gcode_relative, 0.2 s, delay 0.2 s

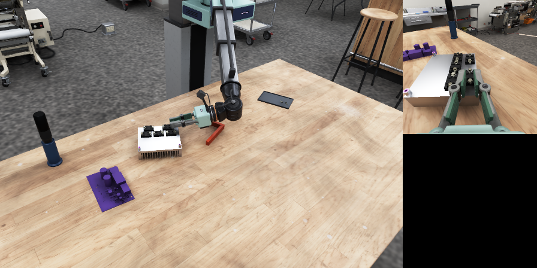R 582 -659 65, -49 -85 -20, -86 50 0, 14. Base. Camera 1339 -1187 723, -59 52 -61, 64 77 4

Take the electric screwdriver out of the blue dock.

G91 G1 X0.6 Y0.2 Z15.6
